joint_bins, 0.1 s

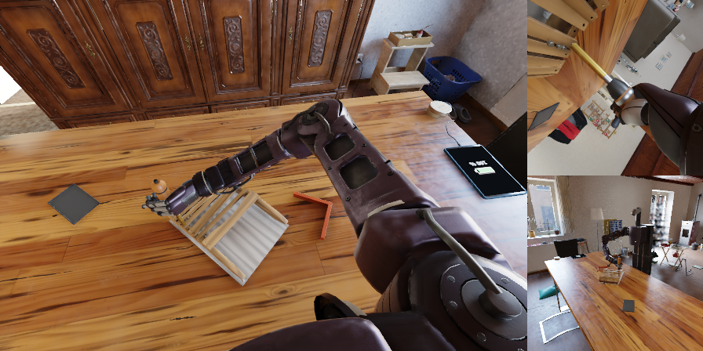R joints 78 23 -125 80 -138 -35 117, 510 93 186, 65 76 -11, -76 62 -19, 0, tips 16 59 94, 18 63 105, 4 35 101, -10 50 101, -21 75 91. Torso joints 735. Base. Head -24 53. Camera 118 -32 688, 55 -24 -80, -41 -91 0

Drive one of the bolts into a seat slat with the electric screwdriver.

128 128 128 128 128 128 128 0 128 128 128 128 128 128 128 128 128 128 128 128 128 128 128 128 128 128 128 128 128
